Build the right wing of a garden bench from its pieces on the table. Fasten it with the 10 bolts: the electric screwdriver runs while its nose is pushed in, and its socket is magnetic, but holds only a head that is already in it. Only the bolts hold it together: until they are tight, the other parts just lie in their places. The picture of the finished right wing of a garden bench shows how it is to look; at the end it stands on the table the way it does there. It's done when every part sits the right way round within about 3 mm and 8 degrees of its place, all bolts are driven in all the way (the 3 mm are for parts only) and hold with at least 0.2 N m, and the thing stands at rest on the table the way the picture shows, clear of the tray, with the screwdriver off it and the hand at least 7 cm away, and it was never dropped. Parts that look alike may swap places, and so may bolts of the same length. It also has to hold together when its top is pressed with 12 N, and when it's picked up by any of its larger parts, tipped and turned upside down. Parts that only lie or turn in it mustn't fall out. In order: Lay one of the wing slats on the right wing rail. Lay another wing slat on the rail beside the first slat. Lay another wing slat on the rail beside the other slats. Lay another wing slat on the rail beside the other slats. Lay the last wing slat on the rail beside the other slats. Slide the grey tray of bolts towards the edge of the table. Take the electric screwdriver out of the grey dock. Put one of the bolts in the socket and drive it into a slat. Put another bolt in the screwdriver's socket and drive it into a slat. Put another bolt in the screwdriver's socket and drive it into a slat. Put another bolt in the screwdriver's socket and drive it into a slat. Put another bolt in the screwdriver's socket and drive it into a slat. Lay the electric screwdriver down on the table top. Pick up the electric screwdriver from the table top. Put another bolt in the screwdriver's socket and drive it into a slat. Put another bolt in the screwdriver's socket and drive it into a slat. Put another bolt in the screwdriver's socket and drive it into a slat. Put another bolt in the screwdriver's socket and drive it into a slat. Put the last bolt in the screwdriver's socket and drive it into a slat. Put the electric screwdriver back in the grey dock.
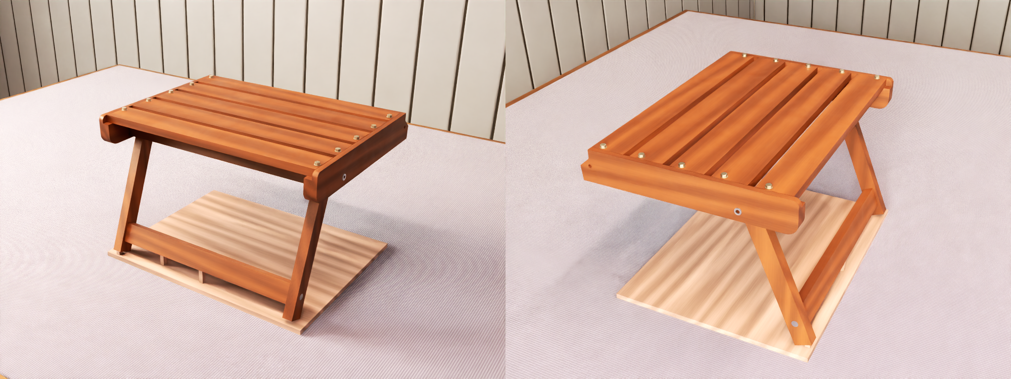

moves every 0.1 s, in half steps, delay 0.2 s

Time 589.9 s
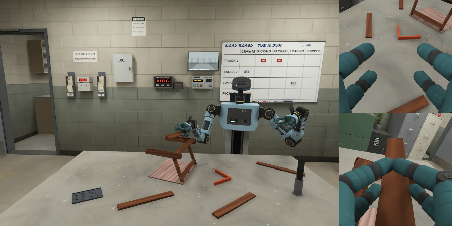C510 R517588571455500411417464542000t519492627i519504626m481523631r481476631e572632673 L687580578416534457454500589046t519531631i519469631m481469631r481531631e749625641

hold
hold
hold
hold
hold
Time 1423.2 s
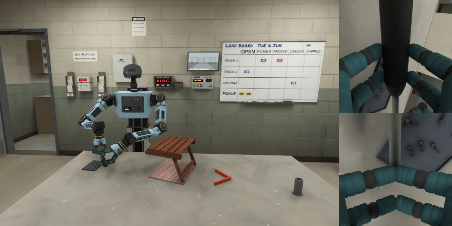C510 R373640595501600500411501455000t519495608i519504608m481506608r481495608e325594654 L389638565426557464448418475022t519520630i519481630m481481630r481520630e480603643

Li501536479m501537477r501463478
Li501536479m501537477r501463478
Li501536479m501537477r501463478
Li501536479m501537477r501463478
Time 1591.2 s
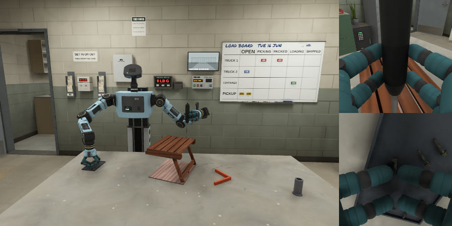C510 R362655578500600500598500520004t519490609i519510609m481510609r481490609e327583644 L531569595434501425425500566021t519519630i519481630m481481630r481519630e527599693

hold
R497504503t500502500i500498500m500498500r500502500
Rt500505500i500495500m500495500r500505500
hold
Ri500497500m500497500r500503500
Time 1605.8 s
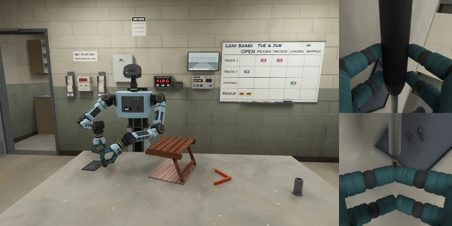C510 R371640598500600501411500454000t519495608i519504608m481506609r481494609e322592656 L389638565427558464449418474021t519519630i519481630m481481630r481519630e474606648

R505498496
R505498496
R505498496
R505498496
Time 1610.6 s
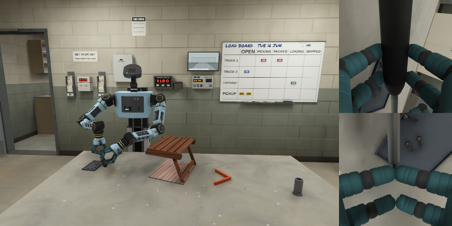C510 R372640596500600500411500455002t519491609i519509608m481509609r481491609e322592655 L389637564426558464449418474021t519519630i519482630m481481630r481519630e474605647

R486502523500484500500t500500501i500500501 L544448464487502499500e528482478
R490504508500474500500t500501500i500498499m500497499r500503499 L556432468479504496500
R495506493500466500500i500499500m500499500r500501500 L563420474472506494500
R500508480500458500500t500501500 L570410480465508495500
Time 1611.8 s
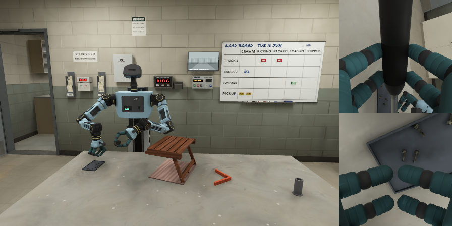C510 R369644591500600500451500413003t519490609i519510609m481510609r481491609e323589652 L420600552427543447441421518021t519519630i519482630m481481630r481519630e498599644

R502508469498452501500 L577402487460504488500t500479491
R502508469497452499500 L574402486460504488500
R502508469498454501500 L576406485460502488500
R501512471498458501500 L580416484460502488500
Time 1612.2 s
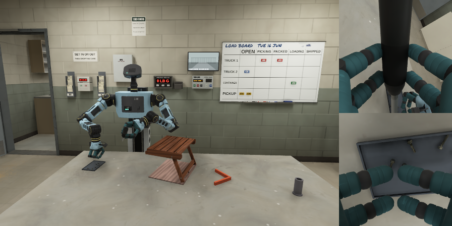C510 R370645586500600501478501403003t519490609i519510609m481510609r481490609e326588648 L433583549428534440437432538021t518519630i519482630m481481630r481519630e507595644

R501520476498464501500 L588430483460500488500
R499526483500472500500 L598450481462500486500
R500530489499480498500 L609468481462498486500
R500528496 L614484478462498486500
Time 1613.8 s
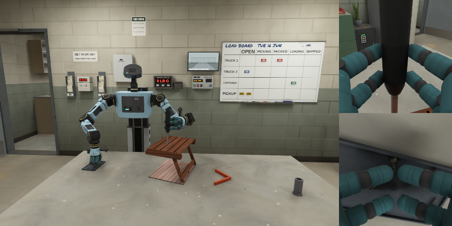C510 R370654580500600500509500400003t519490609i519510609m481510609r481490609e331588645 L498571535437501422422499563021t518519630i519482630m481481630r481519630e517593650

hold
hold
hold
hold
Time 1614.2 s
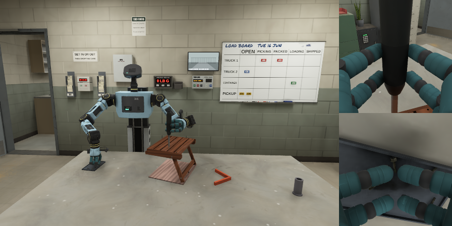C510 R370653580500600500509500400003t519490609i519510609m481510609r481490609e331588645 L499573535438501422422499562021t518519630i519482630m481481630r481519630e516593650

hold
L497496503
hold
hold
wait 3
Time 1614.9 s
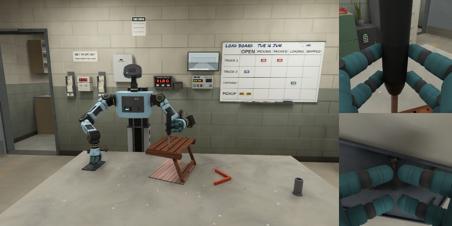C510 R370653580500600500509500400003t519490609i519510609m481510609r481490609e331588645 L499573535438501422422499562021t518519630i519482630m481481630r481519630e516593650

hold
hold
hold
hold
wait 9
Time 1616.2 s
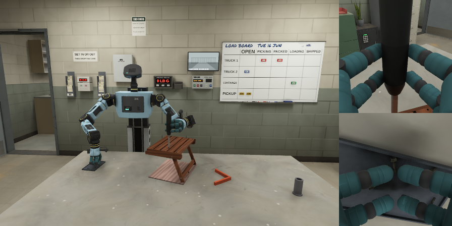C510 R370653580500600500509500400003t519490609i519510609m481510609r481490609e331588645 L499573535438501422422499562021t518519630i519482630m481481630r481519630e516593650

hold
hold
hold
hold
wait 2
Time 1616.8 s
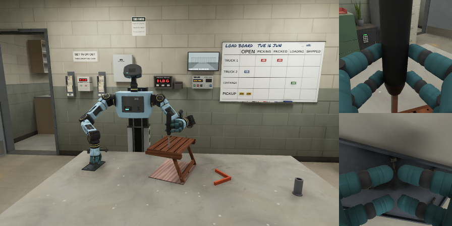C510 R370653580500600500509500400003t519490609i519510609m481510609r481490609e331588645 L499573535438501422422499562021t518519630i519482630m481481630r481519630e516593650

hold
hold
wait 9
Lm500537477
hold
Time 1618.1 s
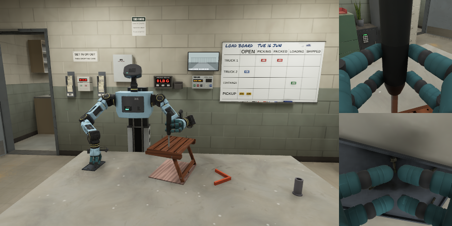C510 R370653580500600500509500400003t519490609i519510609m481510609r481490609e331588645 L499573535438501422422499562021t518519630i519482630m481481630r481519630e516593650

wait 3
L498498501
L498498496
L501500491
L501502487
L502504484
L502502484
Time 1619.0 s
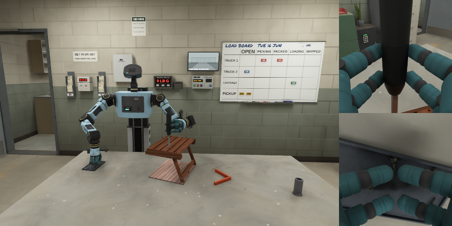C510 R370653580500600500509500400003t519490609i519510609m481510609r481490609e331588645 L499574533438501422422499562021t518519630i519482630m481481630r481519630e515592649

L500502489
L500502496
L498504501
L499502503
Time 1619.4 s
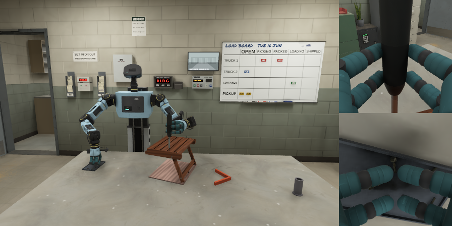C510 R370654580500600500509500400003t519490609i519510609m481510609r481490609e331588645 L499575530438501422422499562021t518519630i519482630m481481630r481519630e514591646

L499502503
hold
hold
hold
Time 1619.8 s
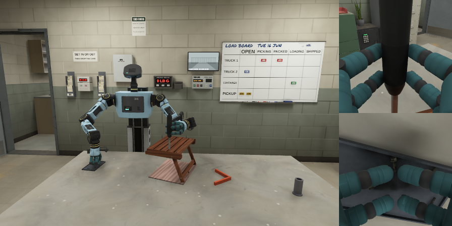C510 R370653580500600500509500400003t519490609i519510609m481510609r481490609e331588646 L500576530438501422422499562021t518519630i519482630m481481630r481519630e514591646

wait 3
L497498503
hold
hold
L499498503
L500502504
hold
L498504505
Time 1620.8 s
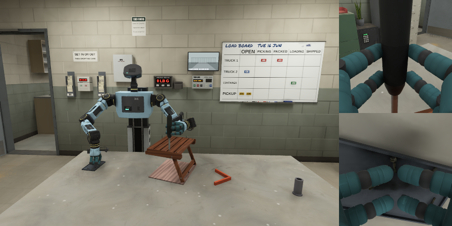C510 R370653580500600500509500400003t519490609i519510609m481510609r481490609e331588645 L500576530438501422422499562021t518519630i519482630m481481630r481519630e514591646

L497504503
L497504503
L499504503
L499504503
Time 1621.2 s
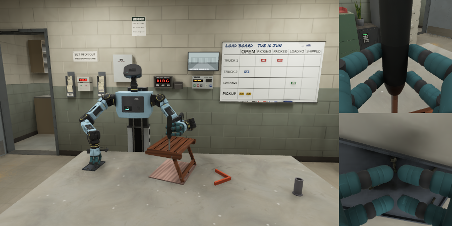C510 R370653580500600500509500400003t519490609i519510609m481510609r481490609e331588645 L500577530438501422422499562021t518519630i519482630m481481630r481519630e514592646

L497504503
L497506503
L499508503
L498508501
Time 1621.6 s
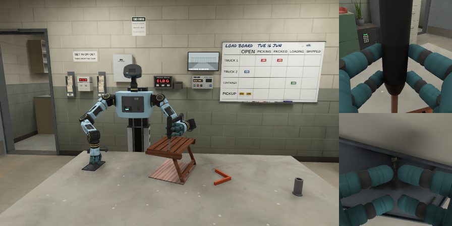C510 R370653580500600500509500400003t519490609i519510609m481510609r481490609e331588645 L499578530438501422422500562021t518519630i519482630m481481630r481519630e513592646

L498508501
hold
hold
hold
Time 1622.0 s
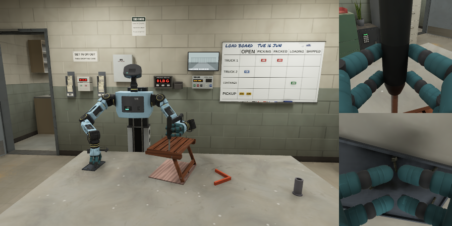C510 R370653580500600500509500400003t519490609i519510609m481510609r481490609e331588645 L499578530438501422422500562021t519519630i519482630m481481630r481519630e513592646

L499508503
hold
hold
L498506501
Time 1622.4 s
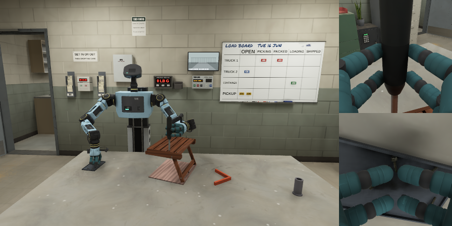C510 R370653580500600500509500400003t519490609i519510609m481510609r481490609e331588645 L499579530438501422422500562021t519519630i519482630m481481630r481519630e513592646

hold
hold
hold
hold
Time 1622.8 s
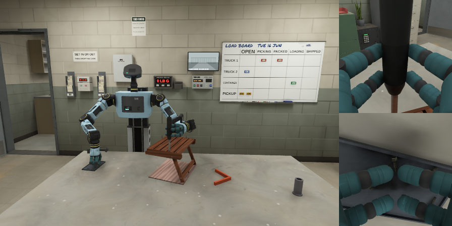C510 R370653580500600500509500400003t519490609i519510609m481510609r481490609e331588645 L499579530438501422422500562021t519519630i519482630m481481630r481519630e513592646

hold
L499506503
hold
hold
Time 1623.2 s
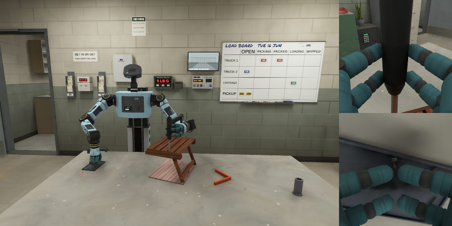C510 R370653580500600500509500400003t519490609i519510609m481510609r481490609e331588645 L499579530438501422422500562021t519519630i519482630m481481630r481519630e513592646

L498506501
hold
hold
hold
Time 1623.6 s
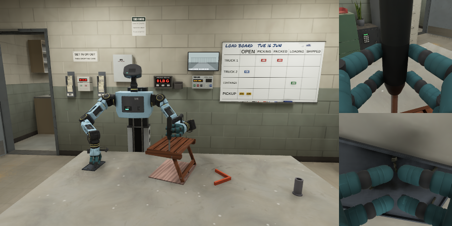C510 R370653580500600500509500400003t519490609i519510609m481510609r481490609e331588645 L500579530438501422422500562021t519519630i519482630m481481630r481519630e513592646

L499506503
hold
L499508503
hold
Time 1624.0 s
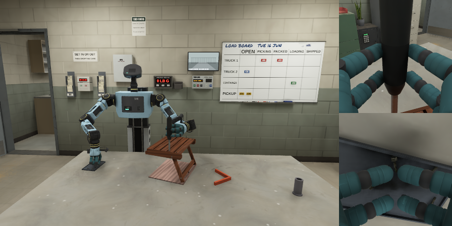C510 R370653580500600500509500400003t519490609i519510609m481510609r481490609e331588645 L500579530438501422422500562021t519519630i519482630m481481630r481519630e513592646

hold
hold
hold
hold
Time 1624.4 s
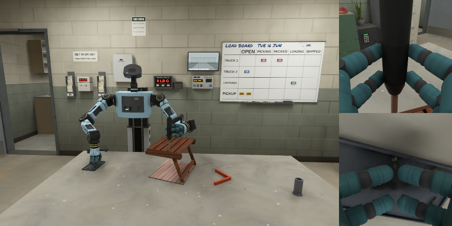C510 R370653580500600500509500400003t519490609i519510609m481510609r481490609e331588645 L500579530438501422422500562021t519519630i519482630m481481630r481519630e513592646

L498506501
hold
hold
hold
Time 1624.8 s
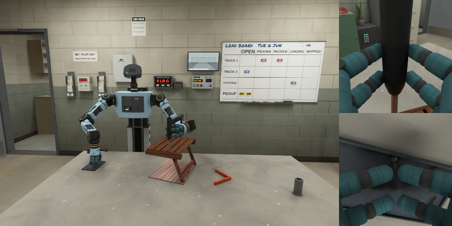C510 R370653580500600500509500400003t519490609i519510609m481510609r481490609e331588645 L500579530438501422422500562021t519519630i519482630m481482630r481519630e513592646

L498508501
hold
hold
hold
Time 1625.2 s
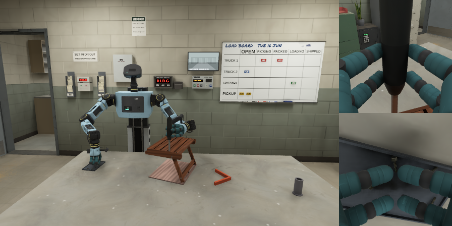C510 R370653580500600500509500400003t519490609i519510609m481510609r481490609e331588645 L500580530438501422422500562021t519519630i519482630m481482630r481519630e513592646

L499506503
hold
hold
hold
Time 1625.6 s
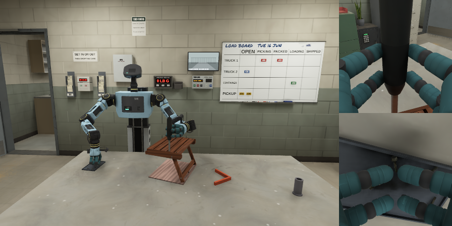C510 R370653580500600500509500400003t519490609i519510609m481510609r481490609e331588645 L500580530438501422422500562021t519519630i519482630m481482630r481519630e513592646

hold
L499508503
hold
hold
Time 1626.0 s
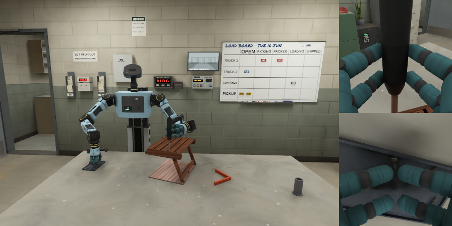C510 R370653580500600500509500400003t519490609i519510609m481510609r481490609e331588645 L500580530438501422422500562021t519519630i519482630m481482630r481519630e513592646

hold
hold
hold
L496506502
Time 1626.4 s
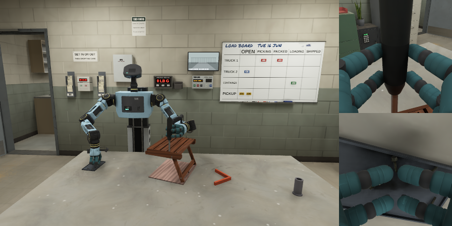C510 R370653580500600500509500400003t519490609i519510609m481510609r481490609e331588645 L500580530438501422422500562021t519519630i519482630m481482630r481519630e513592646

hold
hold
L498508501
hold
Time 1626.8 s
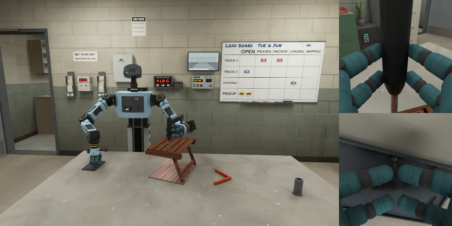C510 R370653580500600500509500400003t519490609i519510609m481510609r481490609e331588645 L500580530438501422422500562021t519519630i519482630m481481630r481519630e513592646

hold
hold
hold
Li500533481m500535478
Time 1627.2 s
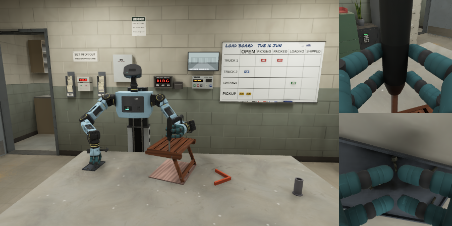C510 R370653580500600500509500400003t519490609i519510609m481510609r481490609e331588645 L500580530438501422422500562021t519519630i519482630m481482630r481519630e513592646

Lt500475489i500530484m500532482r500461476
L495506504t500474488i500528486r500460475
Li500530485
Lt500476490i500532482m500535480
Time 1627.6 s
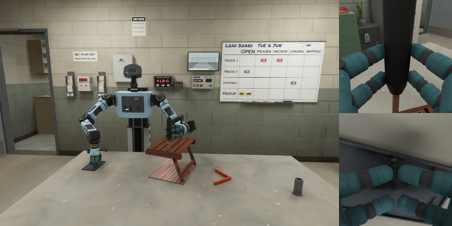C510 R370653580500600500509500400003t519490609i519510609m481510609r481490609e331588645 L500580530438501421421500562021t519521631i519484629m481483629r481520631e513592646

Lt500478491i500534480m500536478r500464477
Li500535480r500464478
hold
L497480503
L497434503
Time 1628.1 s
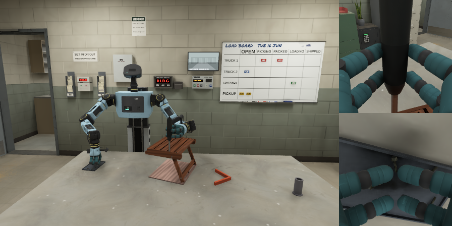C510 R370653580500600500509500400003t519490609i519510609m481510609r481490609e331588645 L500580530438501421421500562021t519519630i519482630m481481630r481519630e513592646

L497414503e522468491
L498424505
L497462508
L498488505
